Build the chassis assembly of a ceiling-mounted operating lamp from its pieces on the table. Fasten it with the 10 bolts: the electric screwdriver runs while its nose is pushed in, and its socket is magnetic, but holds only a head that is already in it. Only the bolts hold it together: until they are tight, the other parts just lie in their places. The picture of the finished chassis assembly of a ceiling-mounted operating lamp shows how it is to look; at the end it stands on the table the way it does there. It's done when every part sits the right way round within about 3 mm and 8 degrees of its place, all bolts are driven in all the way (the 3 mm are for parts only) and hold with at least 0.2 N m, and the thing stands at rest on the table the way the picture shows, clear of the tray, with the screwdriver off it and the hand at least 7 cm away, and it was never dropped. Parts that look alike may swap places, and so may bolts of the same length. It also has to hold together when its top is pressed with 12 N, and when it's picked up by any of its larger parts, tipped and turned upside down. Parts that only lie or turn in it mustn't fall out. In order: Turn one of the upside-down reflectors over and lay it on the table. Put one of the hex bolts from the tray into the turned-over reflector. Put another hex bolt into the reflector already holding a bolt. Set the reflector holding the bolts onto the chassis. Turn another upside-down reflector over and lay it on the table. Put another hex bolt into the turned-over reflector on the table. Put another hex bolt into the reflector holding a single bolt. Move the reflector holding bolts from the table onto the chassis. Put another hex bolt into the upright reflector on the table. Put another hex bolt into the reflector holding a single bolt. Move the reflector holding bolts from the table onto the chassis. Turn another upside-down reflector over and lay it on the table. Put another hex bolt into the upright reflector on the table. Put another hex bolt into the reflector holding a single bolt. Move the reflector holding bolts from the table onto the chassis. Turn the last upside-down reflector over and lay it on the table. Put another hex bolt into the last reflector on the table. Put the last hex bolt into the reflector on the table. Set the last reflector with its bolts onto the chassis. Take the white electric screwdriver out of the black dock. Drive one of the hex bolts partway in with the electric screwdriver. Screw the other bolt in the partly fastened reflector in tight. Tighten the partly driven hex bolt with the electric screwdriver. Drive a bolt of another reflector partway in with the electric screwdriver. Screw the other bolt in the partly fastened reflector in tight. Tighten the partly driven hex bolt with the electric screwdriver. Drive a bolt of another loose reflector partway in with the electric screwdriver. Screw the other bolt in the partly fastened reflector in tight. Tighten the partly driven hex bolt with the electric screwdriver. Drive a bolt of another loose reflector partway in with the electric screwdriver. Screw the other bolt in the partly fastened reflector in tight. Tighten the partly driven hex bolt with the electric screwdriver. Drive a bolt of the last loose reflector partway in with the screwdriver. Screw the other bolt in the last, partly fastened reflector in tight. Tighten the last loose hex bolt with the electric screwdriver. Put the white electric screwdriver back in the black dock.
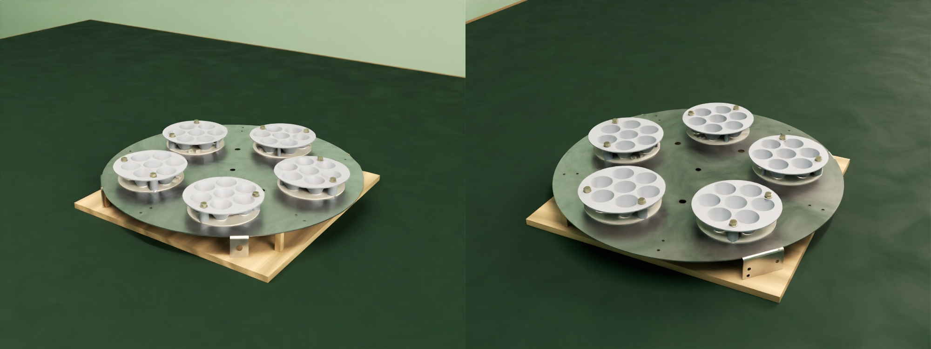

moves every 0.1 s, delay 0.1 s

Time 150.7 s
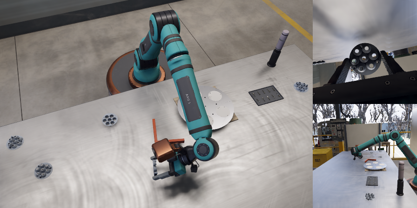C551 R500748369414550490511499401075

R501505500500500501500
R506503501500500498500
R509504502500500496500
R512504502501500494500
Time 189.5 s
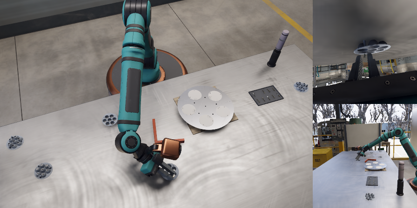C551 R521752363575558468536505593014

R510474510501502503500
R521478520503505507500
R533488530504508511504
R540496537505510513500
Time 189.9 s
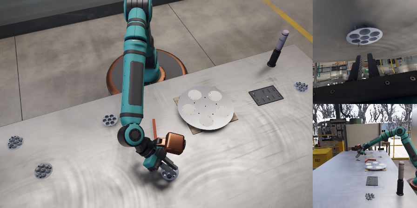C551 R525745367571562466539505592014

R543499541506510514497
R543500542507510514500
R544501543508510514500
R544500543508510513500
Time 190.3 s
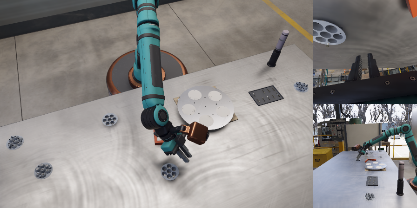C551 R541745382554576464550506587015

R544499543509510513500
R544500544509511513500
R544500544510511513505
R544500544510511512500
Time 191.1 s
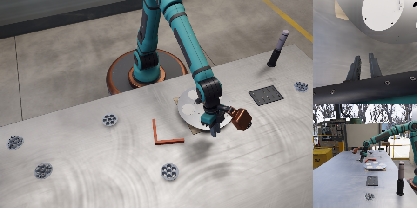C551 R573746413520595475569505573020

R543500545512511510503
R543499545513510509500
R545498545513511509500
R545497545513511508496
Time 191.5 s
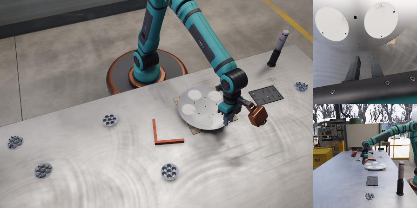C551 R588746428505599488577504563023

R545497545514511508497
R545497545514511507500
R545497546515511507500
R545497546515511506500
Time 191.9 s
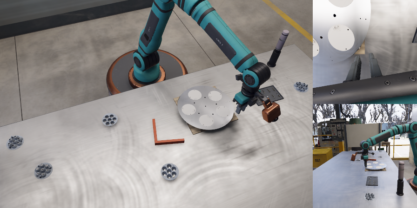C551 R605746444494600504585503552020

R545496547515511506500
R546497547516511505504
R547497547516511505500
R547498546516511504500
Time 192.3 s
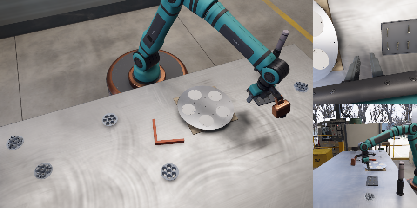C551 R621745461488597523591502541024

R547497546516511503500
R543502541515510502500
R536510534512509502500
R524517522509506501503
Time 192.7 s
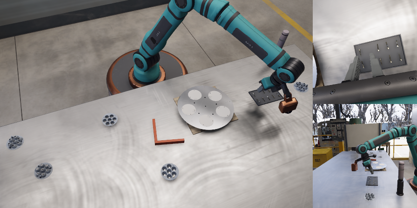C551 R637746477487590541596501529024

R512521512
R504518505
R500511502
R500505501500500499503
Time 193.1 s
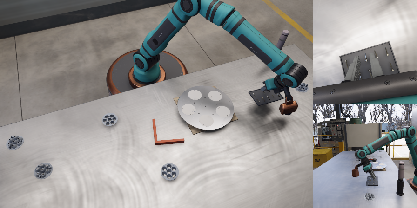C551 R642753481488588547597500525024

R499501500500500500503
R499500500500500500494
hold
R499499501
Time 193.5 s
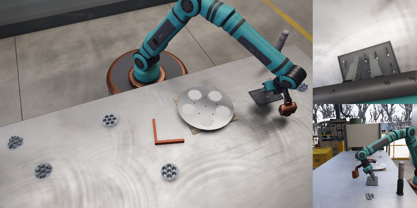C551 R642754481488588547597500525021

hold
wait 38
R499499501500500500491
R500501501
R500503501500499500500
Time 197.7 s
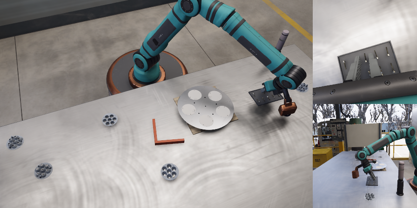C551 R642754481488588547597500525012

R500504500
R499504500
R499504501
R499503501
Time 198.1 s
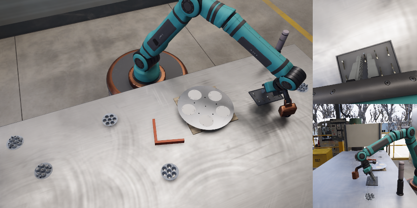C551 R642756481488588547597500526012

hold
hold
R499499501499500500488
hold
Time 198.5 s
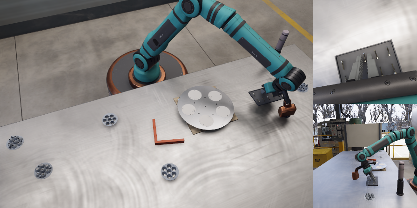C551 R642757481488588547597500526010

hold
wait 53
R499494501
R499486500
R494477496498499499500
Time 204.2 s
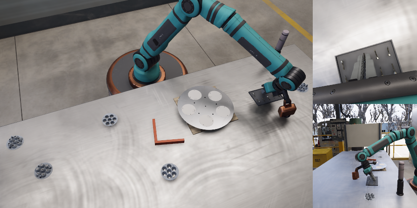C551 R642756481488588546597500526006

R486471490495497499500
R473473479491495497500
R461478468488492496500
R452484460486490495500
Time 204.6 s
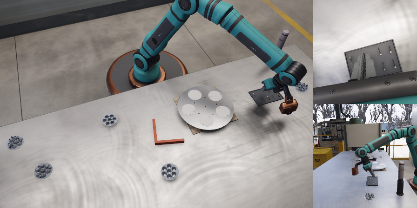C551 R636747476488591539596500530006

R449487457484489494500
R449488457484489494500
R449488458484489493500
R449489457484489493500
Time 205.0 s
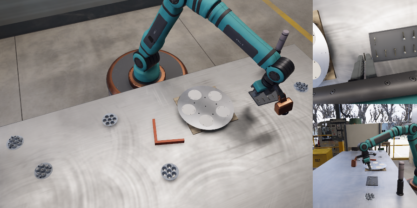C551 R619743460491597521591499542006

R449489458484489492500
R450489458484490492500
R450490458485490491500
R451492457485489490500
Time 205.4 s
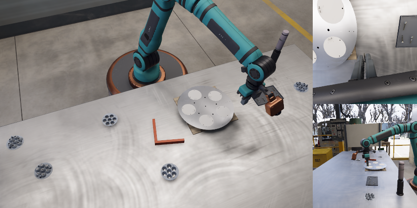C551 R601739445500600502584499553006

R451493457486489490500
R451494458486489489500
R450496459486489489500
R451497459486489488500
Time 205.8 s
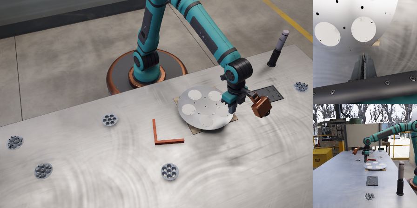C551 R584737429514598487576498565006

R451498459487489488500
R451499458488490488500
R450500459488490488500
R451501460488490487500
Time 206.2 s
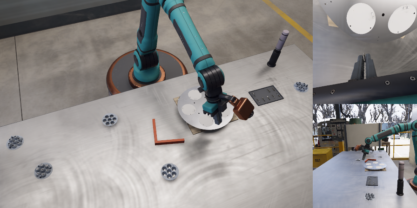C551 R567737414531592475566498575006

R451502461489489487500
R452503461490489486500
R452504460490489486500
R451505461490490486500
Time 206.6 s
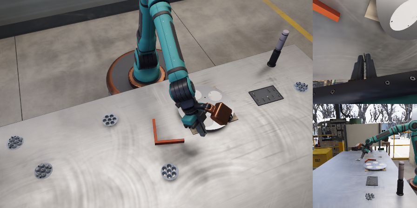C551 R550738400549582469555498583006

R451505461491490486500
R451504462492489485500
R453504462492489485500
R458509466493490487500
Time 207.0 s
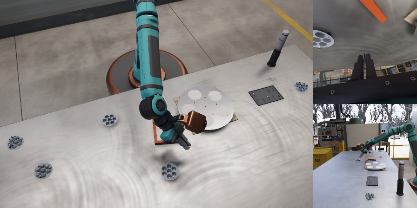C551 R533741386566568469544499590006

R466515473495492489500
R478520483497495493500
R489523492
R498518498
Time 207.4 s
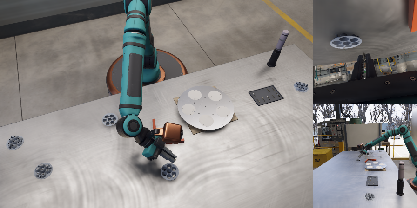C551 R521746376577557472535499594006

R501511501
R501504501
R500501501
hold
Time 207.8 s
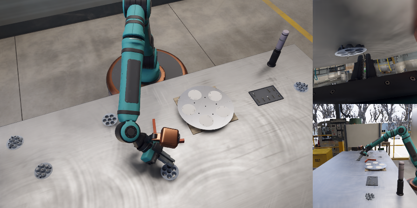C551 R521751376577557472535499594006

R500500501
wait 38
R500499501
R500500501
R500501501
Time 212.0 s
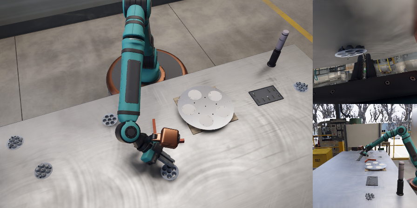C551 R521751376577557472535499594006

R500502501
R500502501
hold
R500500501
